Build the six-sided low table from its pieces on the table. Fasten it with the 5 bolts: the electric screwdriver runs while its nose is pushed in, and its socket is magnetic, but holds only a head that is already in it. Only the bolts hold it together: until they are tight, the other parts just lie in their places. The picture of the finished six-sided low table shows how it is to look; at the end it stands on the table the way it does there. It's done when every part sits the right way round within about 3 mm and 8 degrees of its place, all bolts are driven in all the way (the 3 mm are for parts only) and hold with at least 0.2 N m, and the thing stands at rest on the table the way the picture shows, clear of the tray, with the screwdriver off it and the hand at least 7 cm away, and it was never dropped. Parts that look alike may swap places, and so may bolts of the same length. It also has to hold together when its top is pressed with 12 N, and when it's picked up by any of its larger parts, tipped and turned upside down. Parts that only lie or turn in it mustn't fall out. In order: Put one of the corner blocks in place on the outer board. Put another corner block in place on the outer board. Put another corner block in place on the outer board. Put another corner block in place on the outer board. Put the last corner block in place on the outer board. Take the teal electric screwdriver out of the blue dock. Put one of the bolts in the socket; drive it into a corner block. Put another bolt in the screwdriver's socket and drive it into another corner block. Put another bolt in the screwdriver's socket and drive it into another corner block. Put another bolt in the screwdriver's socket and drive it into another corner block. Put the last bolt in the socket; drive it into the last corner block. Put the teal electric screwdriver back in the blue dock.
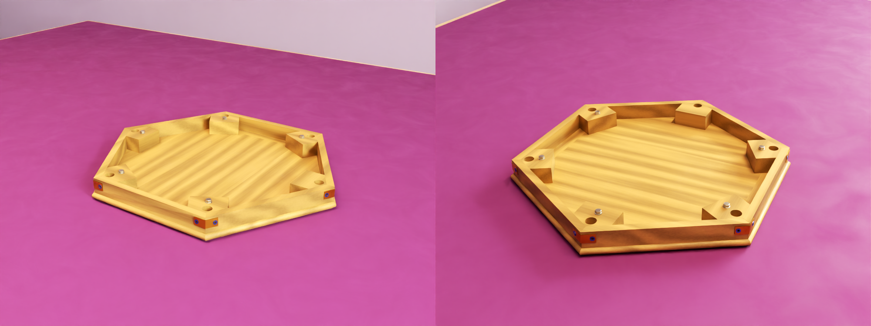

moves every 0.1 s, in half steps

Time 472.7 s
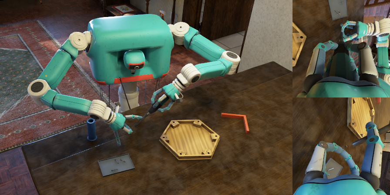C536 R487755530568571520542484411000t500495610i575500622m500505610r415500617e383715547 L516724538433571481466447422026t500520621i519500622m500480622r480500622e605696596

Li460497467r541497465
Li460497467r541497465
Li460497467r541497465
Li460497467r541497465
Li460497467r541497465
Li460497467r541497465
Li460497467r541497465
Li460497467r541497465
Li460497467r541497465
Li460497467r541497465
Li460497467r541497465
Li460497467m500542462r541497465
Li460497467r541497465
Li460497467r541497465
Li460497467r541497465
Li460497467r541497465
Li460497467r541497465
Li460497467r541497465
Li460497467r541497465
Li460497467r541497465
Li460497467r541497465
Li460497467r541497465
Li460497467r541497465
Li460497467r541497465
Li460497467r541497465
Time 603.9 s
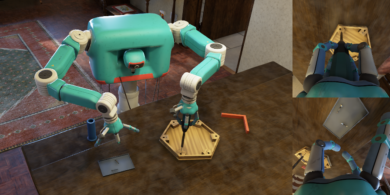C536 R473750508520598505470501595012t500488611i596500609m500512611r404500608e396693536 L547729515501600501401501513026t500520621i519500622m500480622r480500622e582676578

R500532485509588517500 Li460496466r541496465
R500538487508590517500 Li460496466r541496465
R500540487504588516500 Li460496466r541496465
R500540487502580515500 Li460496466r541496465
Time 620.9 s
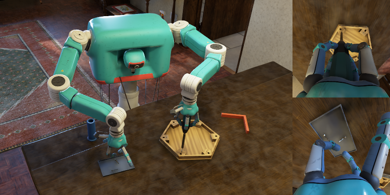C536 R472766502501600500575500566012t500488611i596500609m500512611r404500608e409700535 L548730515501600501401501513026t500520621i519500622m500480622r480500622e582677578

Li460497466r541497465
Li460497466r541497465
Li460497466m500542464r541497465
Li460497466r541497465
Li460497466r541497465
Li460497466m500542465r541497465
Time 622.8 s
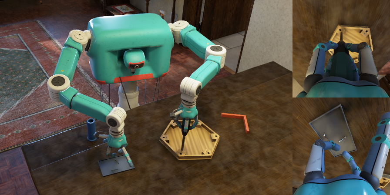C536 R472766502501600500575500566012t500488611i596500609m500512611r404500608e409700535 L548735515501600501401501513026t500520621i519500622m500480622r480500622e583679578

L499504502i460497466m500542465r541497465
L499500502i460497466r541497465
Li460497466r541497465
Li460497466r541497465
Li460497466r541497465
Li460497466r541497465
Li460497466r541497465
Li460497466r541497465
Li460497466r541497465
Li460497466r541497465
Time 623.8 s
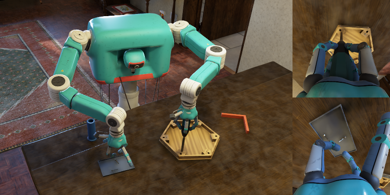C536 R472766502501600500575500566012t500488611i596500609m500512611r404500608e409700535 L548736515501600501401501513026t500520621i519500622m500480622r480500622e583680578

Li460497466r541497465
Li460497466r541497465
Li460497466r541497465
Li460497466r541497465
Li460497466r541497465
Li460497466r541497465
Li460497466r541497465
Li460497466r541497465
Li460497466r541497465
Li460497466r541497465
Li460497466r541497465
Li460497466r541497465
Li460497466r541497465
Li460497466r541497465
Li460497466r541497465
Li460497466r541497465
Li460497466r541497465
Li460497466r541497465
Li460497466r541497465
Li460497466r541497465
Li460497466r541497465
Li460497466r541497465
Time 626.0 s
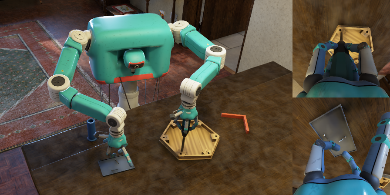C536 R472766502501600500575500566012t500488611i596500609m500512611r404500608e409700535 L548736515501600501401501513026t500520621i519500622m500480622r480500622e583680578

Li460497466r541497465
Li460497466r541497465
Li460497466r541497465
Li460497466r541497465
Li460497466r541497465
Li460497466r541497465
Li460497466r541497465
Li460497466r541497465
Li460497466r541497465
Li460497466r541497465
L499496502i460497466r541497465
L499500502i460497466r541497465
L499506502i460497466r541497465
L499510504i460497466r541497465
L501510504i460497466m500541465r541497465
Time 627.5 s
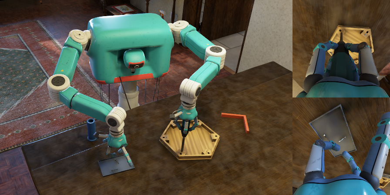C536 R472766502501600500575500566012t500488611i596500609m500512611r404500608e409700535 L547736515501600500401501513026t500520621i519500622m500480622r480500622e583680578

L501510502i460497466r541497465
L501510502i460497466r541497465
L499510502i460497466r541497465
L501512504i460497466r541497465
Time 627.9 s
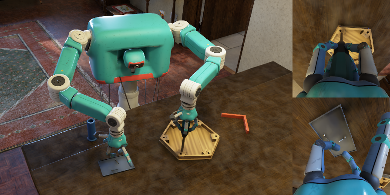C536 R472766502501600500575500566012t500488611i596500609m500512611r404500608e409700535 L547737515501600500401501513026t500520621i519500622m500480622r480500622e582681578

L501512504i460497466r541497465
Li460497466m500541466r541497466
L501512502i460497466r541497465
Li460497467r541497466
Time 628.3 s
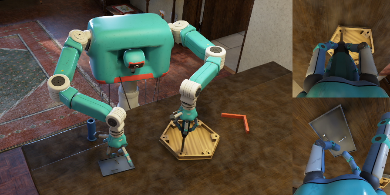C536 R472766502501600500575500566012t500488611i596500609m500512611r404500608e409700535 L548737515501600500401501513026t500520621i519500622m500480622r480500622e583681578

L501512504i460497466r541497466
Li460497466r541497465
L501514504i460497467r541497466
Li460497466r541497466
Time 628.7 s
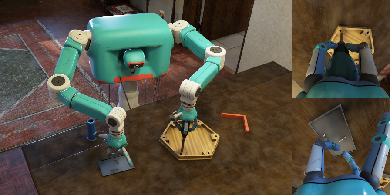C536 R472766502501600500575500566012t500488611i596500609m500512611r404500608e409700535 L547737515501600500401501513026t500520621i519500622m500480622r480500622e583681578

Li460497466r541497466
L501512502i460497466r541497465
Li460497467r541497466
L501512504i460497466r541497466
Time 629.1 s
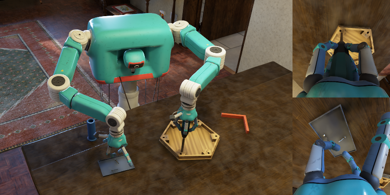C536 R472766502501600500575500566012t500488611i596500609m500512611r404500608e409700535 L548737515501600500401501513026t500520621i519500622m500480622r480500622e582681578

L501514504i460497466r541497466
Li460497467r541497466
Li460497467r541497466
Li460497466r541497466
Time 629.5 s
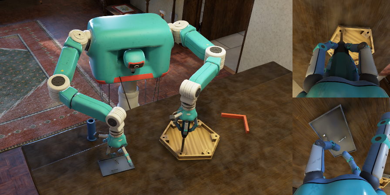C536 R472766502501600500575500566012t500488611i596500609m500512611r404500608e409700535 L548738515501600500401501513026t500520621i519500622m500480622r480500622e583681578

Li460497466r541497466
Li460497466r541497466
Li460497467r541497466
Li460497467r541497466
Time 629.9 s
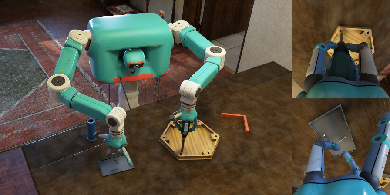C536 R472766502501600500575500566012t500488611i596500609m500512611r404500608e409700535 L548738515501600500401501513026t500520621i519500622m500480622r480500622e583681578

L501514504i460497467r541497466
Li460497467r541497466
Li460497466r541497466
Li460497466r541497465
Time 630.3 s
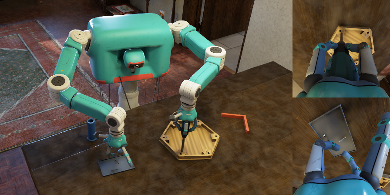C536 R472766502501600500575500566012t500488611i596500609m500512611r404500608e409700535 L547738515501600500401501513026t500520621i519500622m500480622r480500622e583681578

Li460497467r541497466
Li460497466r541497466
Li460497466r541497466
L501514502i460497467r541497466
